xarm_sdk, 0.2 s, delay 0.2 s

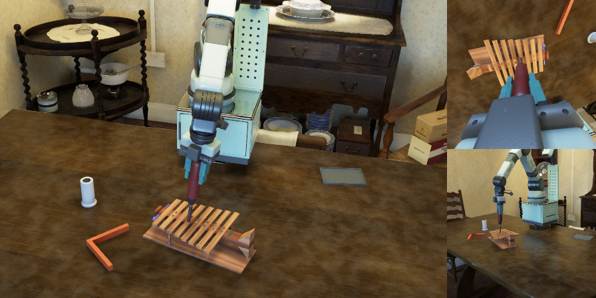R 450 31 224, -3 -13 -99, -25 -96 13, 32. Camera 1684 339 1072, -84 -16 -51, -21 98 4
arm.set_servo_cartesian([450.4, 30.8, 224.0, 172.5, -0.4, -14.3])
arm.set_gripper_position(291)

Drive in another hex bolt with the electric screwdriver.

arm.set_servo_cartesian([460.0, 74.6, 210.1, 157.6, -0.3, -14.3])
arm.set_gripper_position(0)
